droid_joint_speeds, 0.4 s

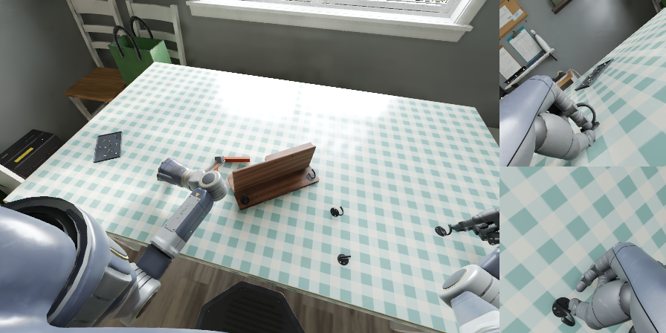R joints 45 52 -8 50 6 -100 37, 474 -518 30, -14 57 -81, 20 -78 -59, 3, tips 16 34 124, 16 59 125, 6 44 68, -9 41 61, -22 41 56. L joints 71 14 -86 90 -59 -93 90, 434 402 20, 12 57 -81, -18 -79 -59, 0, tips 15 -37 124, 16 -52 126, 7 -44 66, -10 -41 59, -21 -40 54. Torso joints 530. Base. Head 15 53. Camera 105 18 622, 58 16 -80, 26 -97 0

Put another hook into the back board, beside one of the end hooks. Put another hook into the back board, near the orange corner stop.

[0.01, -0.30, -0.11, 0.79, -0.16, -0.15, 0.49, 0.91, -0.003, -0.007, 0.000, -0.002, 0.007, 0.000, 0.000, 0.000, 0.015, 0.000, -0.003, 0.012, 0.002, -0.005, 0.007, -0.30, 0.08, 0.21, 0.16, 0.12, -0.25, -0.18, 0.93, 0.000, 0.010, 0.000, -0.002, -0.016, -0.001, 0.000, 0.000, 0.015, 0.001, 0.005, 0.018, -0.001, 0.004, 0.013, 0.001, 0.000, 0.000, 0.000, 0.00, 0.00]
